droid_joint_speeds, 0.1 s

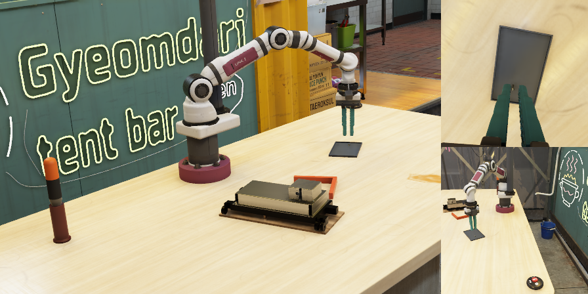R joints -66 59 61 -20 71 -77, 215 482 60, 0 -1 -100, -84 -55 1, 12. Camera 1545 -1274 748, -72 63 -31, 67 74 -7

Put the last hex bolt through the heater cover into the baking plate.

[-0.05, 0.25, -0.20, 0.02, -0.06, 0.07, 0.85]
